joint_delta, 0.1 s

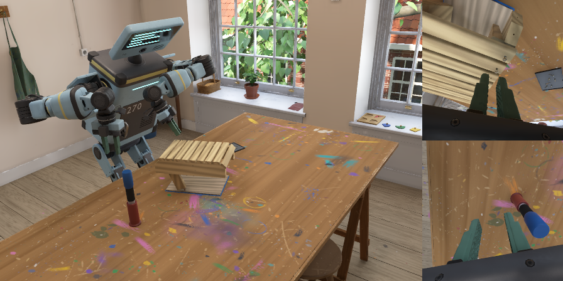R joints 144 77 -107 110 -80 98 -81, 424 -428 280, 0 0 -100, 91 41 0, 35. L joints 129 -6 -99 104 -99 97 -39, 408 -59 220, 42 23 -88, -54 84 -4, 13. Torso joints 422. Base. Camera 1550 -1178 868, -59 70 -40, 78 63 -6

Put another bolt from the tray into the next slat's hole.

R500499500500500500501500 L494526537493517481517500 B500500500
